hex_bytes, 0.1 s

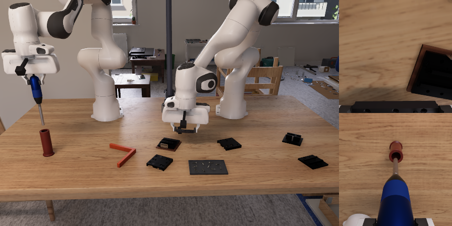R -531 302 1059, 0 100 0, -100 0 -3, 35. L 67 533 1102, 0 100 0, -99 0 14, 77. Camera 631, 0 38 92, 100 0 0

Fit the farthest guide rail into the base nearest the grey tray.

800800800800800800FFF8348FA85580A7FA8C9266
